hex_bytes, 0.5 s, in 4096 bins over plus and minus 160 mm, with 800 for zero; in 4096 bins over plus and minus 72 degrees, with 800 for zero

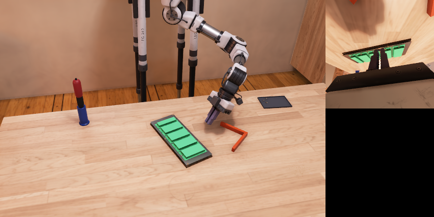R 204 816 1023, -46 85 -24, 48 1 -88, 6. Base. Camera 894, 0 59 81, 100 0 0

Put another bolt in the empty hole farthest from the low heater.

33887FAB7803AE37FEFFA800800800
